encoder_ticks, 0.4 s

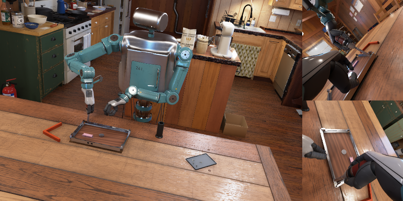R joints 60 50 -57 103 64 -84 15, 471 -258 148, -32 -20 -93, 81 45 -38, 25, tips 16 25 124, 24 66 125, 7 66 124. L joints 19 -4 -65 96 -30 -55 45, 393 -162 75, 37 -22 -91, -78 46 -42, 2, tips 17 -35 107, 18 -60 108, 6 -43 74. Torso joints 317. Base. Camera 1767 234 911, -89 -9 -44, -16 98 12
2731,2617,1398,3219,2775,1096,2221,25,16,25,124,24,66,125,7,66,124,2263,2006,1308,3139,1705,1423,2559,2,17,-35,107,18,-60,108,6,-43,74,317,0,0,2048

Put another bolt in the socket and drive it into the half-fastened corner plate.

2661,2716,1437,3336,2757,1205,2250,11,18,58,111,22,53,121,6,53,119,2263,2006,1308,3139,1705,1423,2560,2,17,-35,107,18,-59,108,6,-43,74,317,0,0,2048
